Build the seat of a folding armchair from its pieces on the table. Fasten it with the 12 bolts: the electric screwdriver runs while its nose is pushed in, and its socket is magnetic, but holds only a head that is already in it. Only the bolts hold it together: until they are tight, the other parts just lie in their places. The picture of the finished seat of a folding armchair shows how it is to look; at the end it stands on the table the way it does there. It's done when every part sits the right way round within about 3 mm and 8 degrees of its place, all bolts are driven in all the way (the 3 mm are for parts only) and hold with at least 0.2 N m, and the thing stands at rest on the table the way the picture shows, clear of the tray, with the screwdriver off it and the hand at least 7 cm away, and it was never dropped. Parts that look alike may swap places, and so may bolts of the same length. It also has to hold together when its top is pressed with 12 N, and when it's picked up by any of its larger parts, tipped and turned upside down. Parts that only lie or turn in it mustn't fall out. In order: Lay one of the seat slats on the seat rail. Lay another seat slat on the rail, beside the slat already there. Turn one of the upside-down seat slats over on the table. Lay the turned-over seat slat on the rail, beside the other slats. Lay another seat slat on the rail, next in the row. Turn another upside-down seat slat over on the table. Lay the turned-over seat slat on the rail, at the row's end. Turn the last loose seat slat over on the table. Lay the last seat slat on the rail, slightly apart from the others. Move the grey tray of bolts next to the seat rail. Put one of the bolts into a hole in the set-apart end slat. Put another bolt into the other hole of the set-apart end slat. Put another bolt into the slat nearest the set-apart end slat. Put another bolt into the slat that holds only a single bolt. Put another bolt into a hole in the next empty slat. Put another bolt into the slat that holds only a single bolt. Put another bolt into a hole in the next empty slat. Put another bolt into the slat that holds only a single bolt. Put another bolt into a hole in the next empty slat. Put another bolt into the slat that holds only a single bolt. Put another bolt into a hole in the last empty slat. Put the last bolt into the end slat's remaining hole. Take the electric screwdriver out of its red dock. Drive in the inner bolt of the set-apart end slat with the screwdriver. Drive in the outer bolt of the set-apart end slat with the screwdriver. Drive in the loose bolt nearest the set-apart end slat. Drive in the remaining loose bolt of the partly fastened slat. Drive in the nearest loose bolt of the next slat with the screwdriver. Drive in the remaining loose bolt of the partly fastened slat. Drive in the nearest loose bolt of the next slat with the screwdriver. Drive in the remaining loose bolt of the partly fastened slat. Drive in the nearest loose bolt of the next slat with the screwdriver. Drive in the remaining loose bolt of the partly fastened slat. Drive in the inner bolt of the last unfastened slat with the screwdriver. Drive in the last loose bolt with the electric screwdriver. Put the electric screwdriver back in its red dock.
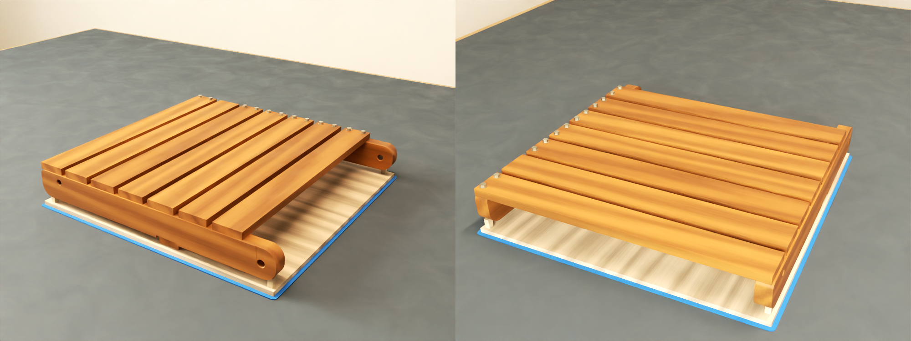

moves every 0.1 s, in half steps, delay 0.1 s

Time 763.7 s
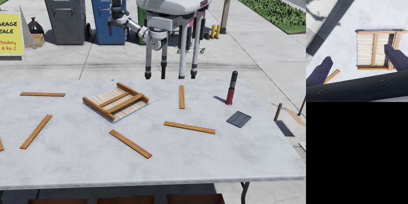C533 R445647673500600500586500448110e436632751

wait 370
R505500498
R517498496500498500500
R534498490500496500460
R557498482500492500460
R576500477500490500460e495486465
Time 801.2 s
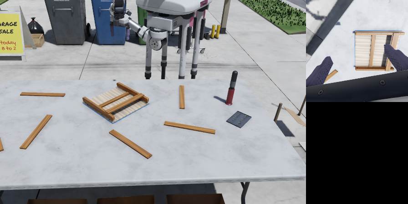C533 R450647671500600500587500450110e436631750

R590504474500488500500
R597510473500488500500e489486446
R601516470501488498460
R601522470501488498465
R600526471499488497500e511466446
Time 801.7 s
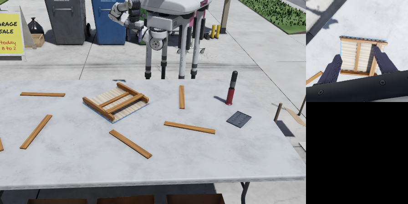C533 R478650663499600501592501461053e435624735

R599526473499488497500e507476434
R598528471499488497500e493500400
R598532471498488499500e491512380
R595538474500488500500e498518376
R591542477501490498500e508520380
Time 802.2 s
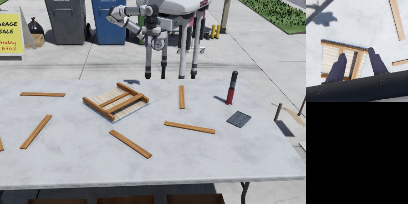C533 R501657656499600500595501470046e435622715

R588546475499490497500e518520382
R586548474498490499500e525526379
R583552476500490500500e534534380
R579556476501490498500e538536390
R572562477499490497500
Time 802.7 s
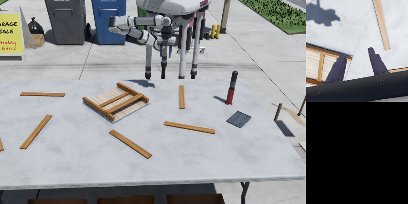C533 R525670650499600500598501479046e440628682

R568568480498490499500e541528420
R566574481498492499500e543544414
R563580482501492498500
R555586481501492498500
R544590481498494499500
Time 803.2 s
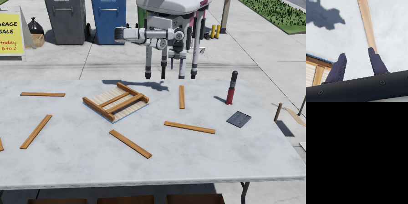C533 R544693644500600501599501488046e455639656

R537596483498496499500
R533598488498496499500
R527598492498496499500
R520594493
R514588493
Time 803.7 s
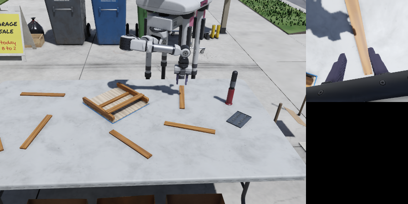C533 R552716641499600500600501492046e462646647

R511576494501498498500
R509560499
R506542500
R503524499
R501510498
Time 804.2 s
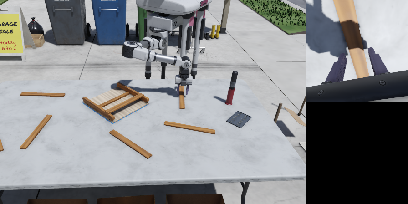C533 R555733640500600500600500493046e466656643

hold
hold
R500500500
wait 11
R500502500
R497508501
R497512501
R497512501
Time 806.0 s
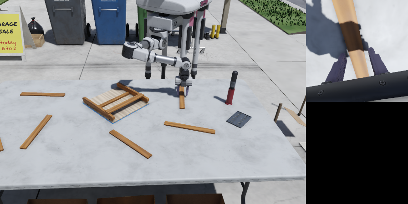C533 R554735641500600500600500493046e466657643

R500510500
R500508500
R500506500
hold
hold
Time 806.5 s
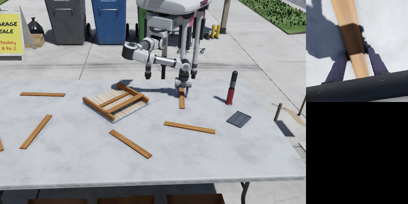C533 R554737641500600500600500493046e466658642

R500500500500500500474
hold
hold
hold
hold
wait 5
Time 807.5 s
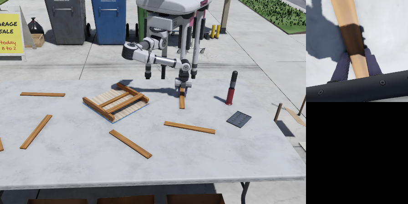C533 R554737641500600500600500493032e466658642

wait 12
R498498499
R496488498
R489472495500502500500
R470454490500506500500
R451440482498510499500
R430440476498514499500
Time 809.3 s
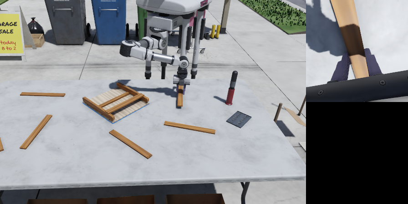C533 R550729639500600500599500490032e462655645

R414450472500516500500
R405462468500518500500
R403472467498520499500
R398480465498520499500
R394482463498520499500
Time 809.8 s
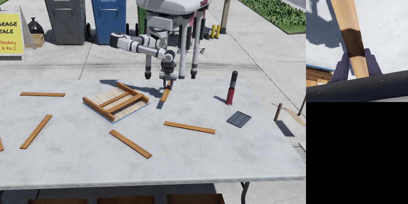C533 R523718630502600498596498472032e440649668

R394486463498520499500
R398488463498520499500
R400488464501520498500
R400490464501520498500
R402494465498520499500
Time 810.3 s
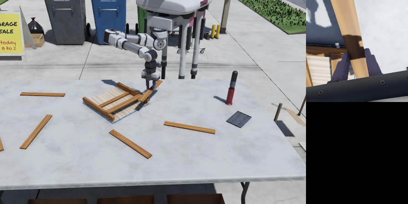C533 R495714620503600498589496454032e430650686

R404500465498520499500
R402506465498520499500
R399512461498520499500
R398518463499520497500
R403522467499520497500
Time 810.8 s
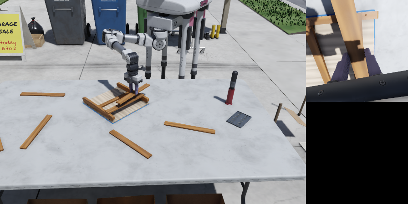C533 R468716610505600496579494439032e426654694

R417528475500516500500
R437528481500512500500
R464522488
R483514493499504502500
R496506498
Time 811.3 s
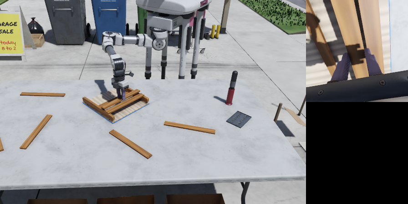C533 R454722606505600496573493432032e425658695

R500502500
hold
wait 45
R501500498
R503502499499500497500
R503504499
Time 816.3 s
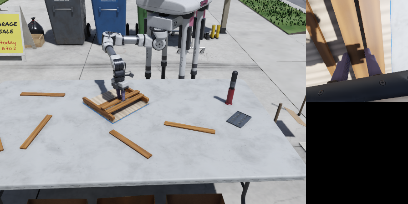C533 R454723606505600495572493431032e425658695

R502506501
R502506501
hold
R500502500
R500502500
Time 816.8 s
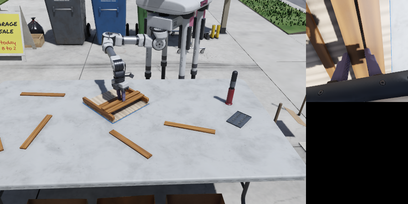C533 R455724606506600495572492431032e425659695

hold
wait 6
R498500499
hold
hold
R499498502
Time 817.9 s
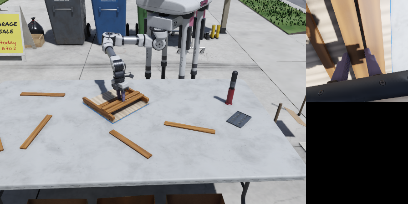C533 R454725606506600495572492431032e425659695

hold
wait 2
R501500498500500500514
R501500498500500500510
R500500500
hold
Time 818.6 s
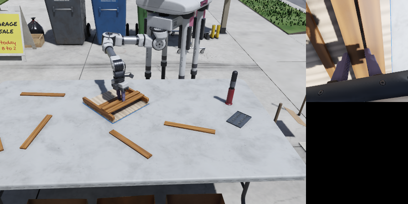C533 R454724606506600495572492431032e425659695

hold
hold
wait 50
R505496498500502500500
R512488492500504500504
R532478485500510500500
